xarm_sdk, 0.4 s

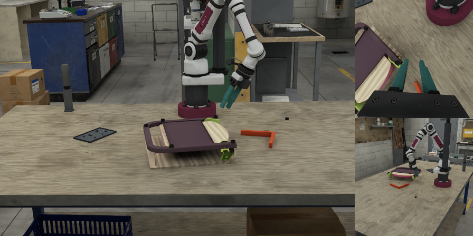R 228 120 105, -5 -47 -88, -72 63 -29, 30. Camera 2108 45 635, -95 -6 -29, -5 100 -3
arm.set_servo_cartesian([227.5, 120.2, 105.2, -161.7, -21.9, -138.2])
arm.set_gripper_position(316)

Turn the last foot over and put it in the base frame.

arm.set_servo_cartesian([179.5, 210.9, 90.6, -166.2, -7.4, -147.2])
